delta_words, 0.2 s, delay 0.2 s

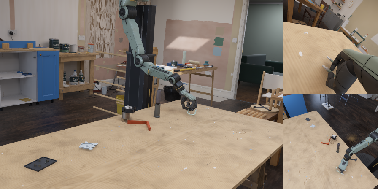R 387 595 2191, 0 100 -1, 97 0 -26, 0, tips 23 44 128, 25 68 130, 8 53 81, -14 50 73. Base. Camera 615, 1 22 98, 100 -7 0

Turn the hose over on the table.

R left 8 near 1 ccw 17t501503499i500498499m500500501r500500500 B500500500
